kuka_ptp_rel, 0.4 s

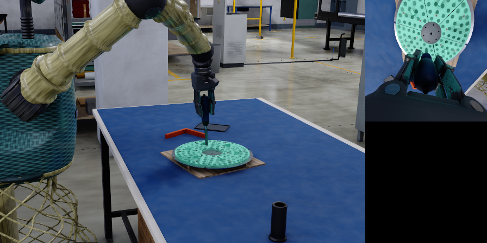R joints 133 24 50 110 -58 -57 -34, 686 -11 185, 8 9 -99, -98 -15 -9, 34. Torso joints 512. Base. Camera 370 -1765 646, 12 95 -27, 99 -13 0

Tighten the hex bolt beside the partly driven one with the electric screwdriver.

PTP_REL {A1 0.08, A2 0.09, A3 -0.07, A4 0.19, A5 -0.05, A6 0.06, A7 0.06}
GRIP(24.0)
